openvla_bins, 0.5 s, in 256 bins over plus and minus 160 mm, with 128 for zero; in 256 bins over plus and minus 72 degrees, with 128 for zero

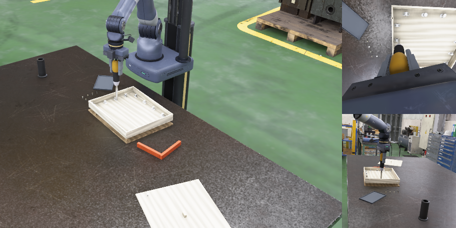R -251 -197 1925, -6 84 53, 85 32 -42, 36. Base. Camera 1062, 5 -84 -54

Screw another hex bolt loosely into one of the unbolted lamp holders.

128 126 127 128 128 128 0 128 128 128
